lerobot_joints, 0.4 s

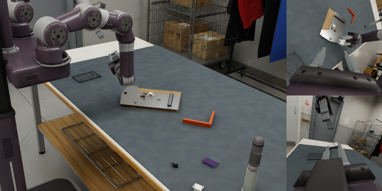R joints -3 76 17 86 -70 -99 -25, 469 42 224, 27 95 17, 85 -32 43, 24. L joints 15 25 18 109 63 44 81, 454 148 303, 20 -58 -79, -56 -73 39, 52. Torso joints 802. Base. Camera -405 -1398 845, 53 72 -45, 81 -59 2
{"right_j1.pos": -3.2, "right_j2.pos": 76.3, "right_j3.pos": 17.2, "right_j4.pos": 86.0, "right_j5.pos": -70.2, "right_j6.pos": -99.3, "right_j7.pos": -25.1, "right_grip.pos": 26, "left_j1.pos": 14.5, "left_j2.pos": 24.7, "left_j3.pos": 18.0, "left_j4.pos": 109.4, "left_j5.pos": 62.7, "left_j6.pos": 43.7, "left_j7.pos": 81.3, "left_grip.pos": 56, "t1.pos": 802.2, "forward.pos": 0.0, "left.pos": 0.0, "turn_left.pos": 0.0}

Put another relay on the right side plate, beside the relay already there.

{"right_j1.pos": -4.8, "right_j2.pos": 81.0, "right_j3.pos": 15.8, "right_j4.pos": 79.4, "right_j5.pos": -70.1, "right_j6.pos": -104.5, "right_j7.pos": -26.4, "right_grip.pos": 19, "left_j1.pos": 7.0, "left_j2.pos": 26.4, "left_j3.pos": 21.3, "left_j4.pos": 108.3, "left_j5.pos": 72.8, "left_j6.pos": 39.8, "left_j7.pos": 78.0, "left_grip.pos": 56, "t1.pos": 802.3, "forward.pos": 0.0, "left.pos": 0.0, "turn_left.pos": 0.0}
